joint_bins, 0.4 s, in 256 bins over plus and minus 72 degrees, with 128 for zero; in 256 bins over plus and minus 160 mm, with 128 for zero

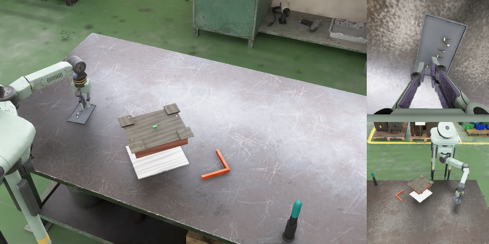R joints -50 94 93 76 85 87 132, 823 128 43, 0 -1 -100, -38 93 -1, 12. Torso joints 621. Base. Camera -465 -984 1448, 66 29 -69, 39 -92 -1

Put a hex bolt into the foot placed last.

128 128 128 128 128 128 129 32 128 128 128 128
